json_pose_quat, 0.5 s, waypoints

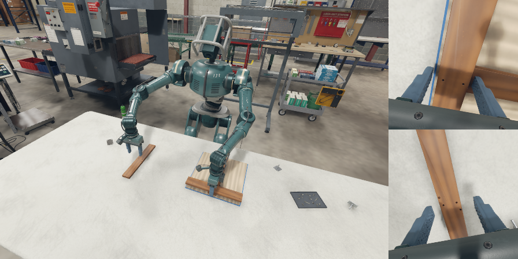R 585 -272 843, 0 0 -100, 3 -100 0, 64. L 619 220 792, 0 0 -100, -100 1 0, 64. Base. Camera 1265 316 1595, -78 -26 -56, -34 94 4
{"right": {"position": [0.585, -0.272, 0.843], "rotation": [0.002, -1.000, -0.014, -0.001], "gripper": 0.064}, "left": {"position": [0.619, 0.220, 0.792], "rotation": [0.002, 0.705, -0.709, 0.000], "gripper": 0.064}, "base": [0.000, 0.000, 0.000]}

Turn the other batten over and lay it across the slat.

{"right": {"position": [0.591, -0.259, 0.785], "rotation": [0.004, -1.000, -0.017, 0.001]}, "left": {"position": [0.604, 0.204, 0.832], "rotation": [0.073, 0.763, -0.640, 0.054]}}
